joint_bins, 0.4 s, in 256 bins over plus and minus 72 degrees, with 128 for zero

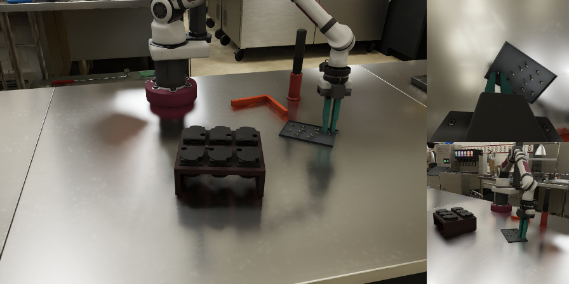R joints -51 60 69 -21 57 51, 343 397 18, 9 -2 -100, -19 -98 0, 10. Camera 1201 -133 531, -84 19 -51, 22 98 1

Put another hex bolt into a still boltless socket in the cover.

128 129 128 128 128 128 23
